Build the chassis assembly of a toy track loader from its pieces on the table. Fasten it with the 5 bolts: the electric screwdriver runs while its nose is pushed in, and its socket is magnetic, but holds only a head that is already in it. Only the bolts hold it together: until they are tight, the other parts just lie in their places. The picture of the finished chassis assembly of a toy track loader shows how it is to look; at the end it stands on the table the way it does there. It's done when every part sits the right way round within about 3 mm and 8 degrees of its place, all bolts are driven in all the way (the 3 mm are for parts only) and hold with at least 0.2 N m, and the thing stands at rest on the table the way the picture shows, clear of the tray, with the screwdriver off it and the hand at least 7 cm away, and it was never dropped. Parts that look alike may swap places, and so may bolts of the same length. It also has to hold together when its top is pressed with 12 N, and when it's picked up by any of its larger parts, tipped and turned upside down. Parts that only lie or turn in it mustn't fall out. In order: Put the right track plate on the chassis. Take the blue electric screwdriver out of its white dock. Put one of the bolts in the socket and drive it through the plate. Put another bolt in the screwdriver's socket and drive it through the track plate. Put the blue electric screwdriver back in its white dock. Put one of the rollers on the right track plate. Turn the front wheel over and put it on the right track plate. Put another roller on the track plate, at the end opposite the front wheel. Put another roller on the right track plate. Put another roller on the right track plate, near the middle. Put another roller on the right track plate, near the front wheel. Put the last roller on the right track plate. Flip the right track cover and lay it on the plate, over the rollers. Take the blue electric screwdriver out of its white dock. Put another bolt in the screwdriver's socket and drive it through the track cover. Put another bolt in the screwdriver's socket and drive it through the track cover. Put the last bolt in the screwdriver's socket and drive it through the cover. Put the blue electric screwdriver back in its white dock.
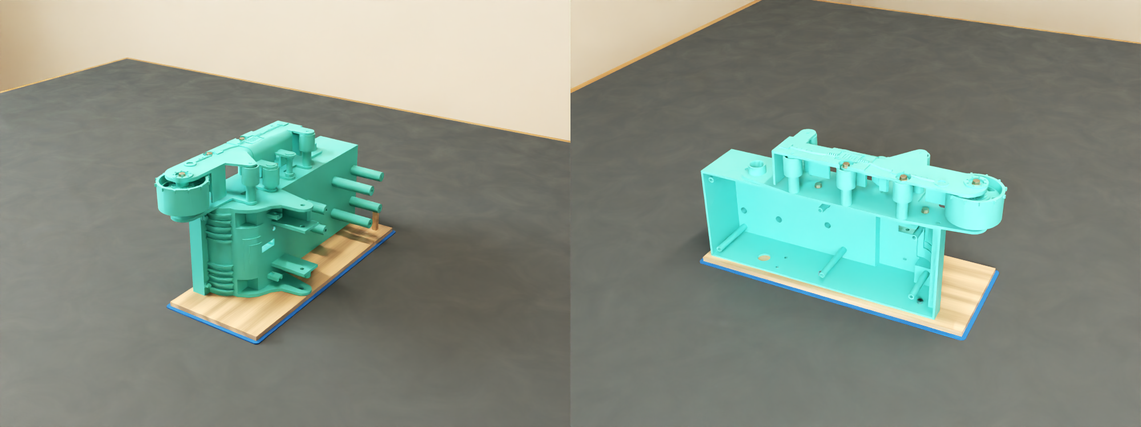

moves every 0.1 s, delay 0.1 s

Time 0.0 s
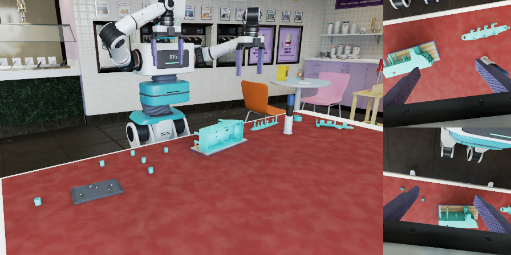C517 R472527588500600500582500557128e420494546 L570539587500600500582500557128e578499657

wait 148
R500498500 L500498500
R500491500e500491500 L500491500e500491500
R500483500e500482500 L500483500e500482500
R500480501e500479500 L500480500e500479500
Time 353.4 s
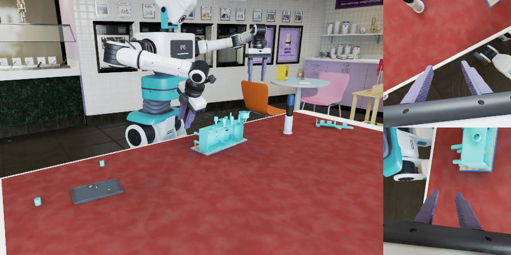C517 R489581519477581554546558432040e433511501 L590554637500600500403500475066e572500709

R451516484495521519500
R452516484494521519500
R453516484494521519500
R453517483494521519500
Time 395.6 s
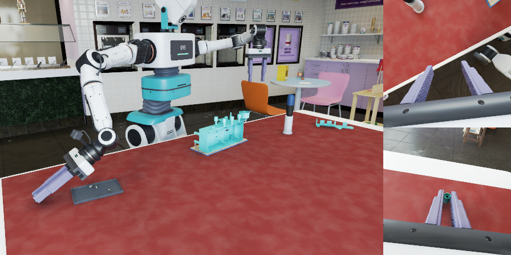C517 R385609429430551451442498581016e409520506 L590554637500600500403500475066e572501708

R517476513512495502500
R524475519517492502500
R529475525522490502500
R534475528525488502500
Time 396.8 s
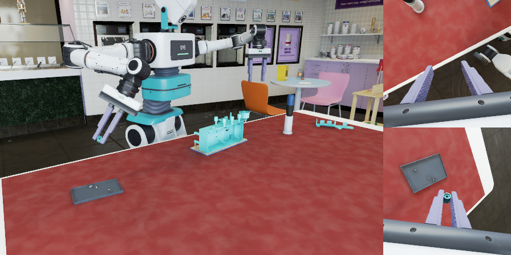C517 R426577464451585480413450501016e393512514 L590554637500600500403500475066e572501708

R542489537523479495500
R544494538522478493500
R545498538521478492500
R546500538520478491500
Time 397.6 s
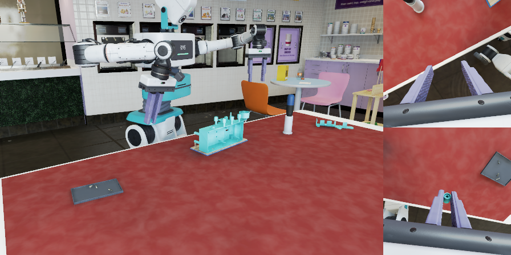C517 R464572497476597510435492424016e406511507 L590554637500600500403500475066e572501708

R544502538515477486500
R544502537514477484500
R545500537513477483500e516499495
R545500536511477482500
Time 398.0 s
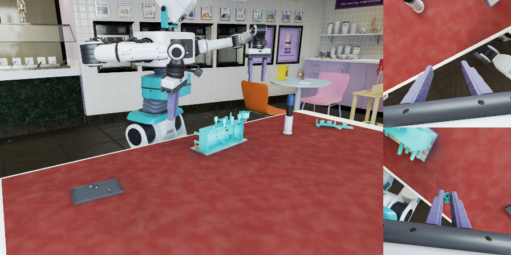C517 R483572514491597524467520408016e414510504 L590554637500600500403500475066e572500709

R545500535510477481500
R545501535509477481500e519502496
R545501536508478480500 Le500504499
R545502538507479479500e520504497
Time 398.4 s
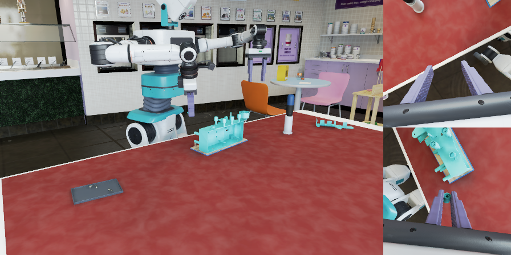C517 R502572530505593537510537407016e422510502 L590554637500600500403500475066e572499709

R545501538506479478500 Le499503499
R546501538504480477500e523504498
R545503538504480477500
R546500535503481476500
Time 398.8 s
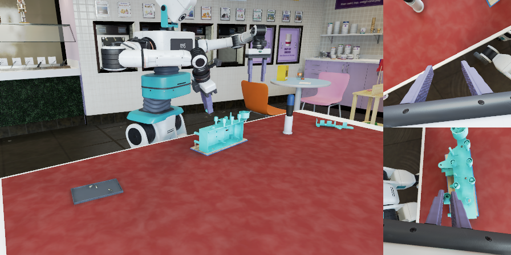C517 R522573547521585549550533420016e432514501 L590554637500600500403500475066e572500709

R545503534502482476500
R541503531501484477500e523513501
R535504527500487480500
R527504520500491484500
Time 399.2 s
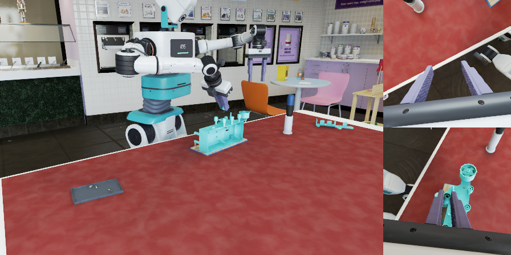C517 R540574561533574558578513439016e444519502 L590554637500600500403500475066e572501709

R520505515500493488500
R512506509500496493500
R506505504500499497500
R502503501500500499500
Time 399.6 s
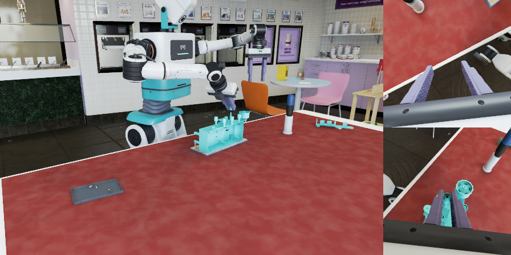C517 R547576567539569561584501446016e450523503 L590554637500600500403500475066e572501708

hold
hold
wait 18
R500502501
R500504501
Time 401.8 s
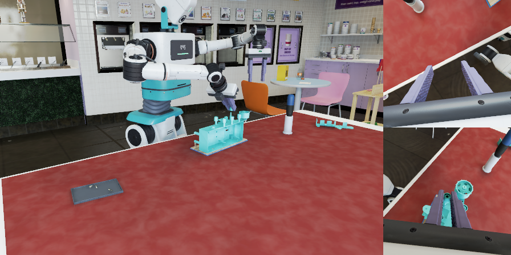C517 R548576567539569561584500446016e450524503 L590554637500600500403500475066e572501708

R500506501
R500505501
R500503500
hold
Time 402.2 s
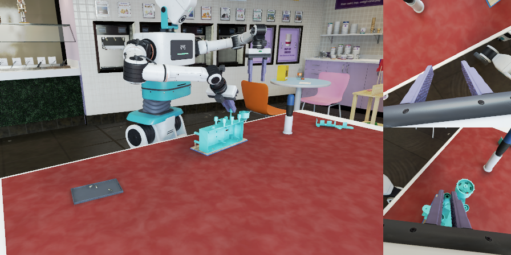C517 R548578568539569561584500446016e450525503 L590554637500600500403500475066e572501708

R499501499
R499501498
R499501498501500498500
R499500499505500496500
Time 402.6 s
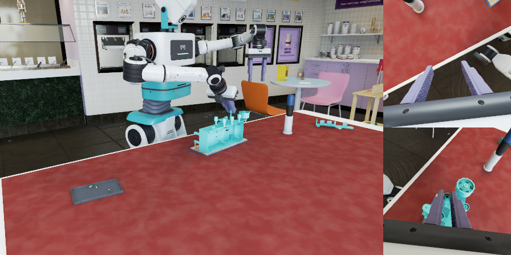C517 R547579567539568562584500446016e450525503 L590554637500600500403500475066e572501708

R499500499509500495500
R499500499511500493500
R499500499511500493500
R500501500507500496500
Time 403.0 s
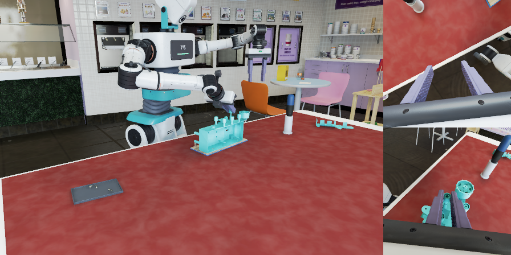C517 R547579567545555570584500446016e444530504 L590554637500600500403500475066e572501708

R500503500502500498500
R501503501
R500504501500500500500
R500505501
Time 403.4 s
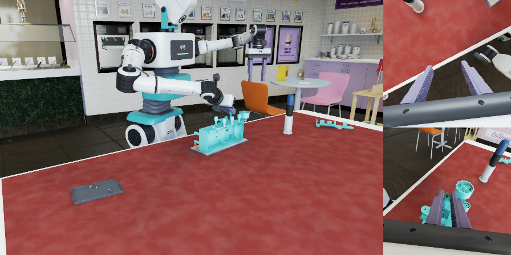C517 R547580567547551572584499446016e443534504 L590554637500600500403500475066e572501708

R501505500
R501505500
R501504500
hold
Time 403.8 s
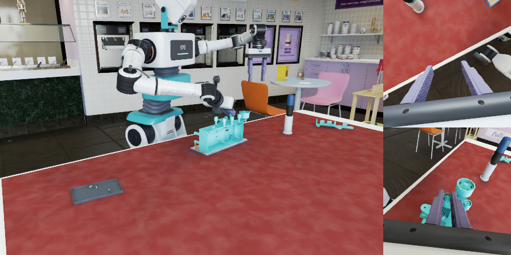C517 R547582567547551573584500446016e443535505 L590554637500600500403500475066e572501708

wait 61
R501500500500500500515
R501500500500500500509
hold
hold
hold
hold
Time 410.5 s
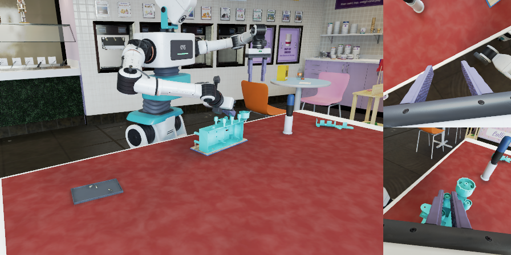C517 R547582567546551573584500446016e443535505 L590554637500600500403500475066e572501708

R500500501
hold
R499500499
R498498498
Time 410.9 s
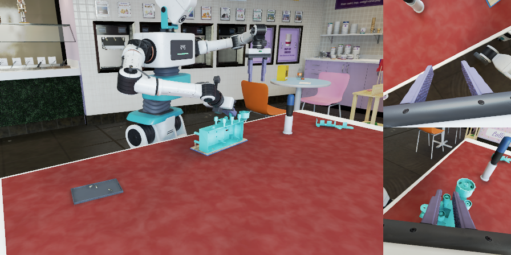C517 R547582567546551573584500446025e443535505 L590554637500600500403500475066e572501708

R497495497
R497491496
R497487495
R497484495
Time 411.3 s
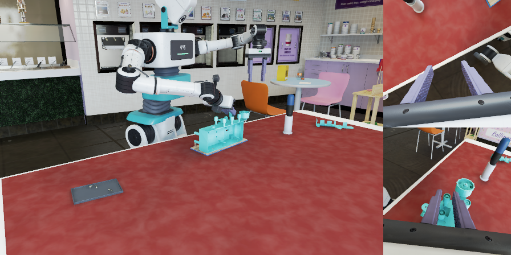C517 R546580566546551573584500446025e442534504 L590554637500600500403500475066e572501708

R497482495
R497482496
R497485498
R499488499
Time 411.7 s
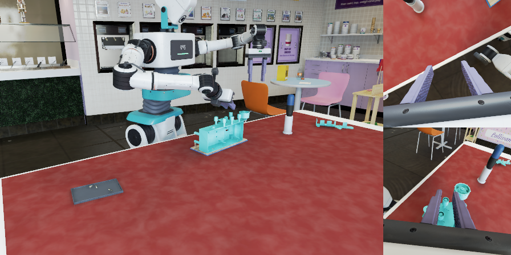C517 R545573564547551572584500446025e440531503 L590554637500600500403500475066e572501708

R500491499
hold
hold
hold
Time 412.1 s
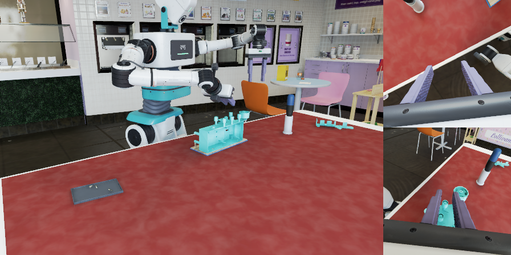C517 R545569563546551573584500446025e439529503 L590554637500600500403500475066e572501708

hold
hold
R499500499 L500500498 B500500492
R494500494500502500500 L500500491500502500500 B500500478
R488500487500504500500 L499500480500504500500 B500500462
